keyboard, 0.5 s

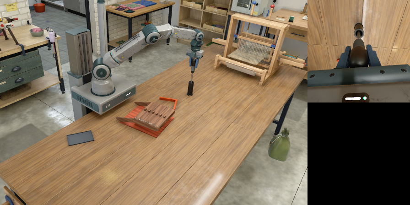R 323 859 1790, 0 100 0, 86 0 -50, 34. Base. Camera 1863, 2 55 83, 100 -4 0

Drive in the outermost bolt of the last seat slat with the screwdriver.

> r24 s1 x10
